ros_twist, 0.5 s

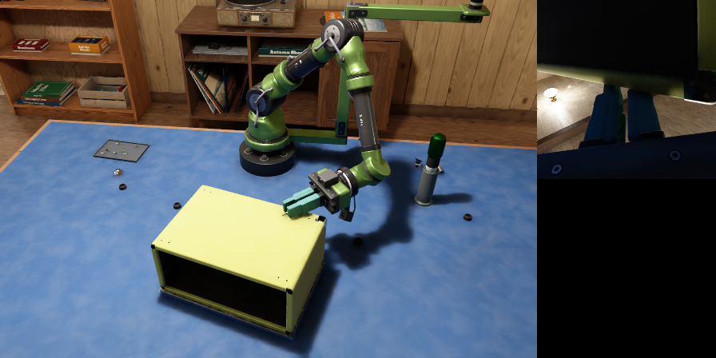R 398 106 163, 56 -82 -12, 82 57 0, 10. Camera 1140 166 814, -78 -11 -61, -13 99 -1

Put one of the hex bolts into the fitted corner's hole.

twist: {linear: {x: 0.000, y: -0.002, z: 0.012}, angular: {x: -0.03, y: 0.07, z: -0.02}}
gripper: {position: 0.000}
